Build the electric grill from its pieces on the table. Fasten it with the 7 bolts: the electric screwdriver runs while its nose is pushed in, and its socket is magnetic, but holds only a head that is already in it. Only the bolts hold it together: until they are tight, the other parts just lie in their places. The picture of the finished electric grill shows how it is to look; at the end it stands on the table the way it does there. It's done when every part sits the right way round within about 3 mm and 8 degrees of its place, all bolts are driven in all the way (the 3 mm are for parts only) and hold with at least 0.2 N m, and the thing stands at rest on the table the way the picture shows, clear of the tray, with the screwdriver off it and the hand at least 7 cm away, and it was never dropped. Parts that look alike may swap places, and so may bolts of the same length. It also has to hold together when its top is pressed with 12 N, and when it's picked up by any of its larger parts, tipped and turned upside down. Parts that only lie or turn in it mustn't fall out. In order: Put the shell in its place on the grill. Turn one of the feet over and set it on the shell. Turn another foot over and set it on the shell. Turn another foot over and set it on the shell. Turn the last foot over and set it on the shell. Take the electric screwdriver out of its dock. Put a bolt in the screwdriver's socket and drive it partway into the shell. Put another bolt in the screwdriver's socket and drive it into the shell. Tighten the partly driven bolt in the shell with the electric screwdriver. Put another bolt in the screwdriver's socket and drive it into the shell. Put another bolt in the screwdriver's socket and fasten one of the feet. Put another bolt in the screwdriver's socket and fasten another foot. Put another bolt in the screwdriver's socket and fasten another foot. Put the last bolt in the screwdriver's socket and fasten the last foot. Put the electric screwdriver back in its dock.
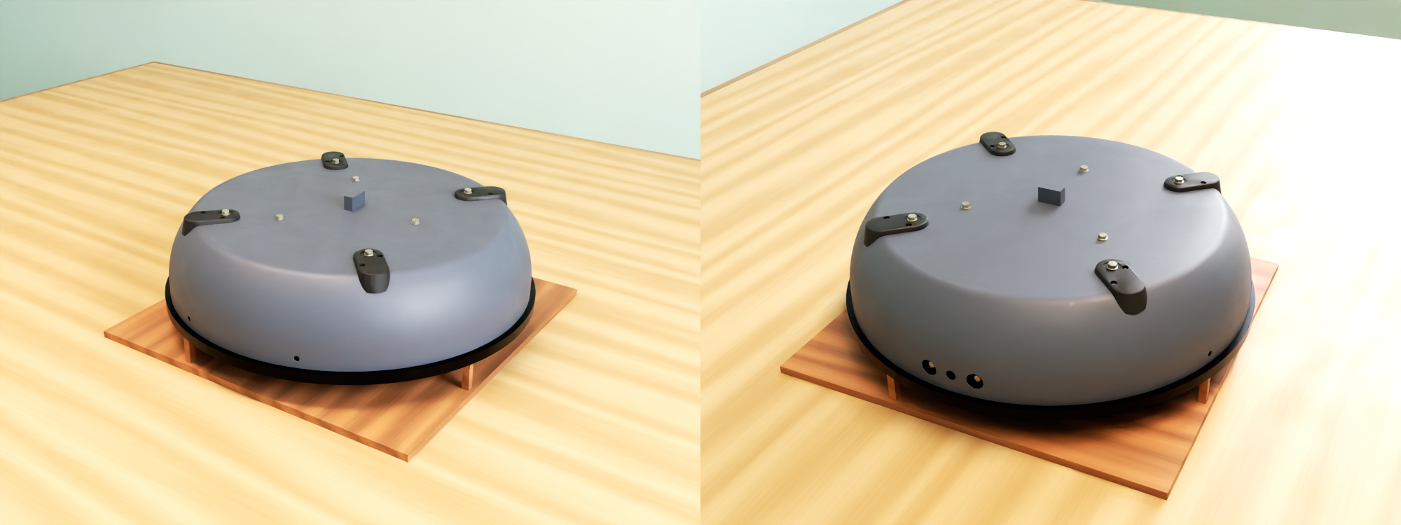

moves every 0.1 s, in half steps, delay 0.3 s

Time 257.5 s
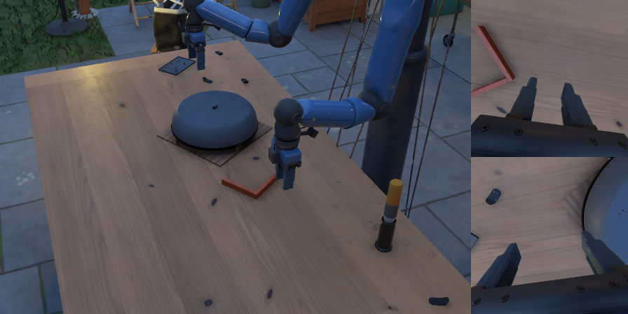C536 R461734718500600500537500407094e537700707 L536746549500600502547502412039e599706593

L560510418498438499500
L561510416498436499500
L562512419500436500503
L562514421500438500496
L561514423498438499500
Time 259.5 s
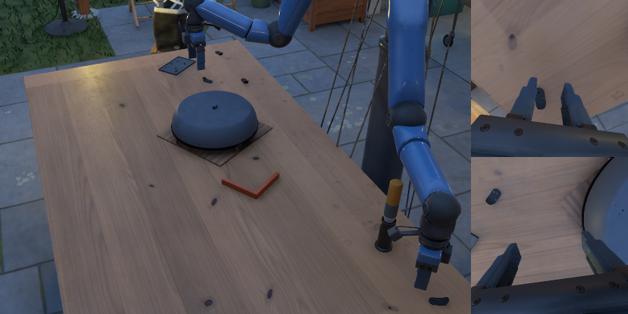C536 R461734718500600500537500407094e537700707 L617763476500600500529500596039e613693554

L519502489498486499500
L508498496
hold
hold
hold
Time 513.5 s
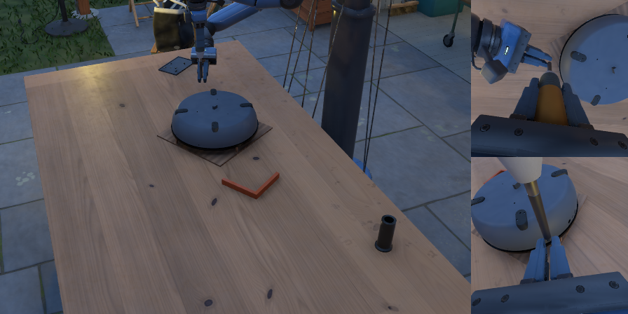C536 R466747709495553415400499506010e536678780 L466709708501600500524500403034e544661696

R500494523
R496496541507500498500 L500492497
R488504558517500494500 L501480493
R476512571525502491500 L500478475
R465520583535504489500 L498488445
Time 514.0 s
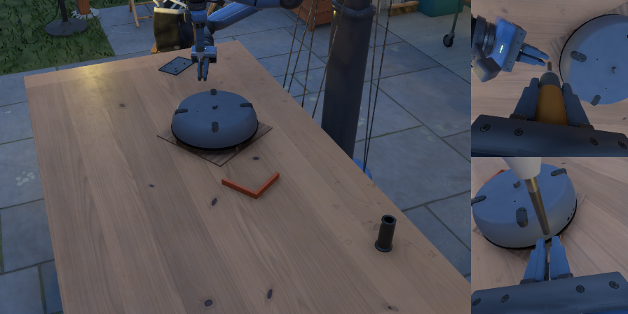C536 R466746714495555417400500506010e538678780 L466709707501600500524500403034e544661696

R462528591542504488500 L497500419
R459530597545506488500 L498506404
R456528600548508488500 L498506398
R456526600548508488500 L498502401
R456524600546510489500 L497500405
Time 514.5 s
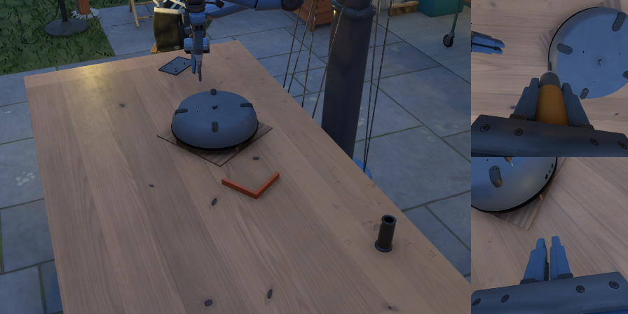C536 R458752735499577436401507510010e534678780 L465707694501600501524500403034e544661692

R455524601548512491500 L496500412
R455524604549512492500 L496500424
R455522604549514495500 L498498442
R456518600547514495500 L499498463
R459516591542514496500 L498498482
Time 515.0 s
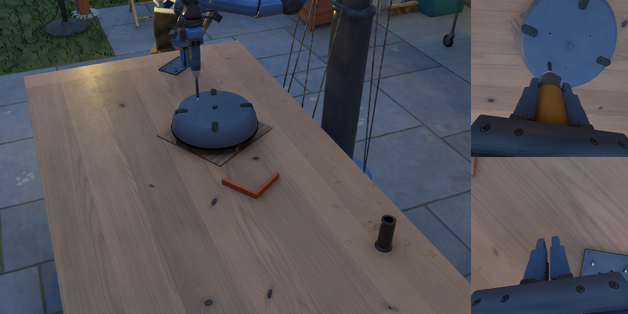C536 R445759766504598479404509525010e517675780 L464709665501600501524501403034e542659679

R466512576537510499500 L500496492
R478508551527506501500 L500496494
R488504530517504500500 L500496494
L501496493
L503496491
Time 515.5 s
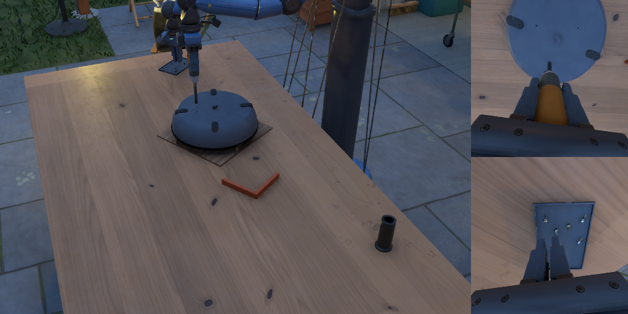C536 R435764788506599513407501538010e503670780 L464709659501600501524500403034e541658676

R501500499 L501498493
L501498496
hold
hold
hold
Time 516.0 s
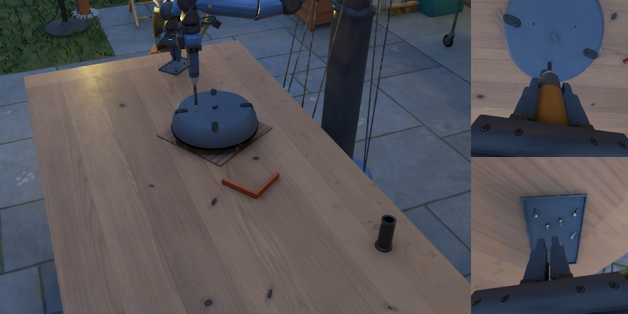C536 R434764789507598516408500538010e501669780 L464709657501600501524500403034e541657676

hold
hold
hold
hold
hold
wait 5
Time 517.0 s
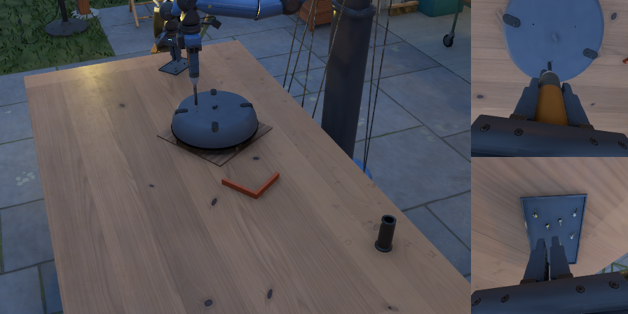C536 R434764789507598516408500538010e501669780 L464709658501600501524500403034e541657676

hold
hold
hold
hold
hold
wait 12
